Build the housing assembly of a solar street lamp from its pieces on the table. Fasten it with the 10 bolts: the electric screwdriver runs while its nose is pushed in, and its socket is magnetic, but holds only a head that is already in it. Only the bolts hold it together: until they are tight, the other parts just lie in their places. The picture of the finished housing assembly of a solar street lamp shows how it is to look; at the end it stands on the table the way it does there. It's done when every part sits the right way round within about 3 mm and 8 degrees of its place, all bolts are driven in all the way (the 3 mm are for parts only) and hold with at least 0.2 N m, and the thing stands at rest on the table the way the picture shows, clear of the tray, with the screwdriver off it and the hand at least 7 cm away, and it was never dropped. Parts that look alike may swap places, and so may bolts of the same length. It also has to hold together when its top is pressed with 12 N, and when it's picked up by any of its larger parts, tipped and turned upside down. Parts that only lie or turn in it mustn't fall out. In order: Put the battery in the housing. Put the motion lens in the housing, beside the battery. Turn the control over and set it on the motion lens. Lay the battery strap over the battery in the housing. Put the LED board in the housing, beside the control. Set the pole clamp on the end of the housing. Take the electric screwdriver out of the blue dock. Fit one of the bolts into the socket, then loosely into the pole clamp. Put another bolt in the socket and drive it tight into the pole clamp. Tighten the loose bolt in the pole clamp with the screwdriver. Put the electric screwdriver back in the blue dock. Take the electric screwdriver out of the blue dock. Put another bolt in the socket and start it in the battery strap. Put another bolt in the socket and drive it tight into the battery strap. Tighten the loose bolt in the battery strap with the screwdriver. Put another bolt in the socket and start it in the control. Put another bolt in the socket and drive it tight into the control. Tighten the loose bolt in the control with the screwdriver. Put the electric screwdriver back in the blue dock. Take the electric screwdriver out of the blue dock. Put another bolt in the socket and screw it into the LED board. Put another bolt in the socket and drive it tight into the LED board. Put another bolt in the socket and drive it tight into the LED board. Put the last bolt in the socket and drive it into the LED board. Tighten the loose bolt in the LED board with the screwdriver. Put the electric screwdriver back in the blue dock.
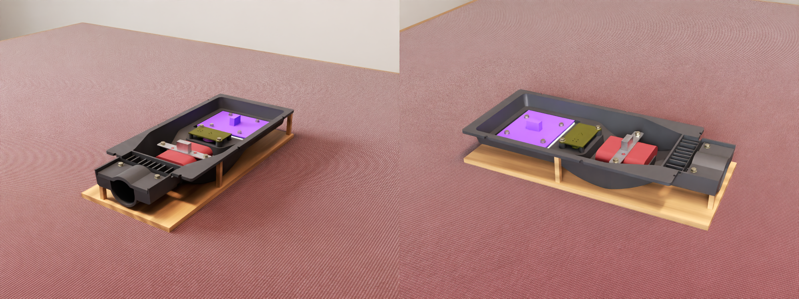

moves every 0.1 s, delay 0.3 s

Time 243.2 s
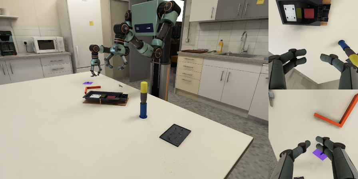C520 R413587590500600494423496436014t500484646i512515647m488515647e476535637 L471549472483597481597514482032t500526630i512476631m488476631e538528524

B498538500
B498528500
B499514500
hold
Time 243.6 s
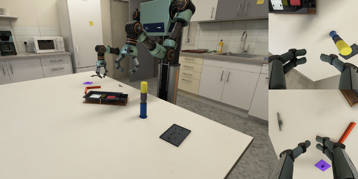C520 R432587569500600494423496436014t500484646i512515647m488515647e492535620 L490549450483597481597514482032t500526630i512476631m488476631e554528506

hold
hold
hold
hold
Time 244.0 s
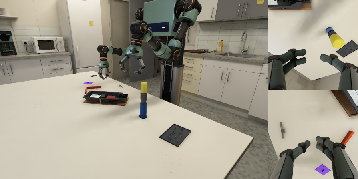C520 R437587563500600494423496436014t500484646i512515647m488515647e497535614 L495549445483597481597514482032t500526630i512476631m488476631e559528501

hold
hold
hold
hold
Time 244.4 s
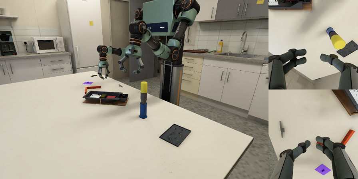C520 R436587564500600494423496436014t500484646i512515647m488515647e497535614 L494549446483597481597514482032t500526630i512476631m488476631e559528501

L501499501
hold
hold
hold
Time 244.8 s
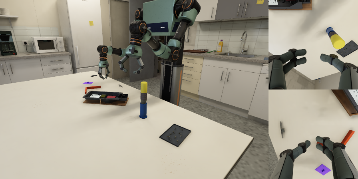C520 R436587564500600494423496436014t500484646i512515647m488515647e497535614 L494549446483597481597514482032t500526630i512476631m488476631e559528501

hold
hold
hold
hold
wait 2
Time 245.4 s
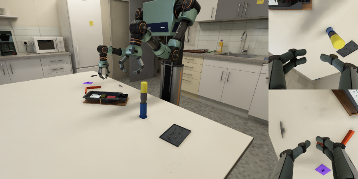C520 R436587564500600494423496436014t500484646i512515647m488515647e497535614 L494549446483597481597514482032t500526630i512476631m488476631e559528501

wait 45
B501501500
B508505500
B521512501
B534520502
B543526502
B545527502
B541524501
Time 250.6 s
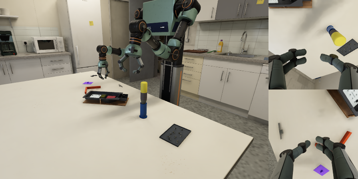C520 R434587559500600493424495436014t500484646i512515647m488515647e495535610 L493548442483596480597514482032t500526630i512476631m488476631e557528497

B529518501
B515509500
hold
hold
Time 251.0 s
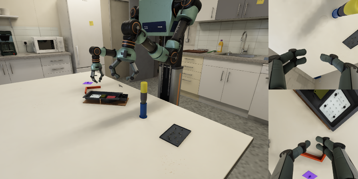C520 R426588537500600495424497435014t500484646i512515647m488515647e488535590 L485550418483597481598513482032t500526630i512476631m488476631e551528478

hold
hold
hold
hold
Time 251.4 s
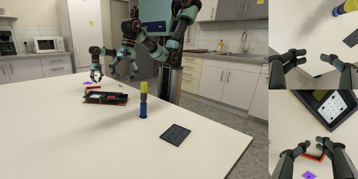C520 R427587537500600494424496435014t500484646i512515647m488515647e487536587 L486548419483597480597514482032t500526630i512476631m488476631e550528474

hold
hold
hold
hold
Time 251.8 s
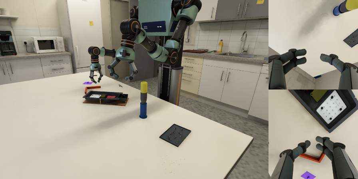C520 R426587536500600494424496435014t500484646i512515647m488515647e486535587 L485549418483597481597514482032t500526630i512476631m488476631e549528474

hold
hold
hold
hold
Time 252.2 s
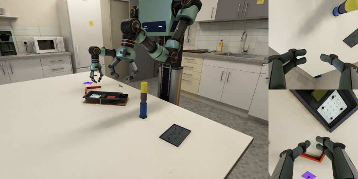C520 R426587536500600494424496435014t500484646i512515647m488515647e487535587 L485549418483597481597514482032t500526630i512476631m488476631e549528474

hold
hold
hold
hold
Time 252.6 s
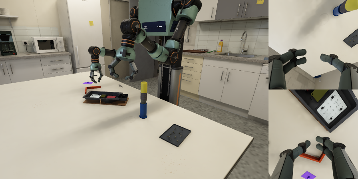C520 R426587536500600494424496435014t500484646i512515647m488515647e487535587 L485549418483597481597514482032t500526630i512476631m488476631e549528474

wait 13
R502499502500497500500
R504500505500492500500
R507501508500487500500
R508501511500483500500
R509501513500481499500
